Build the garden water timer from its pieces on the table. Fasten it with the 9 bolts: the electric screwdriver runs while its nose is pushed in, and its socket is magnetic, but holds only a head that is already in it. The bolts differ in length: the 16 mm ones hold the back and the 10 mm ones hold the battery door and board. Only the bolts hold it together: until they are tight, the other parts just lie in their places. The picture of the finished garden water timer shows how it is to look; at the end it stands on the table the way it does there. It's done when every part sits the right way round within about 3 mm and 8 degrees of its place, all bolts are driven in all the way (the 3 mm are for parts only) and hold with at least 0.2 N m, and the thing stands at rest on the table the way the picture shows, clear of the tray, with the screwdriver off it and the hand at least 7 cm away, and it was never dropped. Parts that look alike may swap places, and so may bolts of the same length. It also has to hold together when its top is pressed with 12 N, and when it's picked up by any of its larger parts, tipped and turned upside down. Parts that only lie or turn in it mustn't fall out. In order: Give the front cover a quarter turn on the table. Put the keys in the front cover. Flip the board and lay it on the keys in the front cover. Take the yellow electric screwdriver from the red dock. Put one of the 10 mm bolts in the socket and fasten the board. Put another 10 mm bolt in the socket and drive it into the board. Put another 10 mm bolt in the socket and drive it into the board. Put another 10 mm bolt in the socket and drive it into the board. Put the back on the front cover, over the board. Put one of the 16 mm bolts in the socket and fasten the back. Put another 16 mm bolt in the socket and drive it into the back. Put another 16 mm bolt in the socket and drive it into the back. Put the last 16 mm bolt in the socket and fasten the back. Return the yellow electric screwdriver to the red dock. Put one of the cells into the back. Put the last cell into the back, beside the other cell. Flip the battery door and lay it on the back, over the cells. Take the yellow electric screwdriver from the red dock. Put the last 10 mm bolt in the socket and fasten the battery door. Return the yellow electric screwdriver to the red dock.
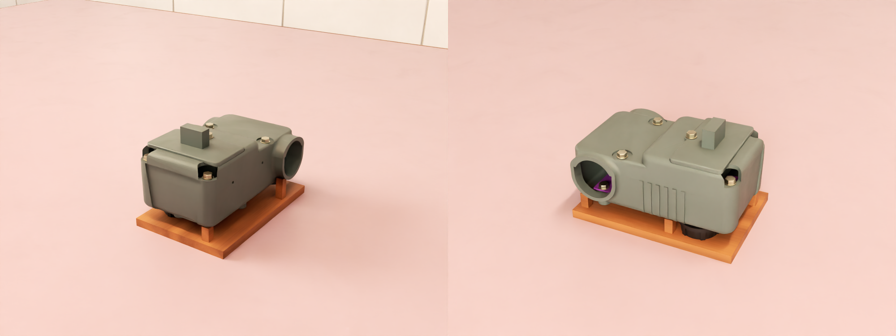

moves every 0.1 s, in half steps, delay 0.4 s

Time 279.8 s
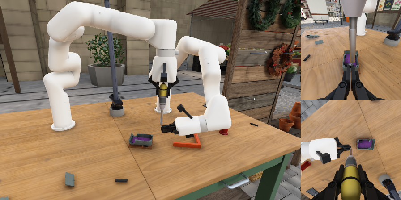C520 R516557421500600501401500510031e413492449 L519599421403524510510500599002e561507485

R500500504500534500500
R498500506500532500500
R495500502500532500500
R496502494500532500500
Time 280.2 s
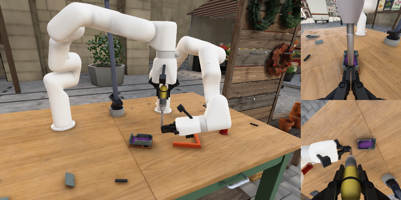C520 R517558421500600501402500519031e413493448 L519599421403524510510500599002e561507485

R504500495500532500500
R507502503500532500500
R501502507500532500500
R494502504500532500500 L500498500
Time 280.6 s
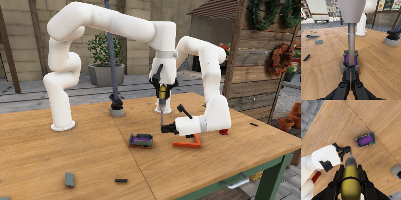C520 R516558421501600501410500543031e413492449 L519599421403524510510500599002e561507485

R494502498500532500500
R498502495
R500498496502492501500
R501500498500470500500
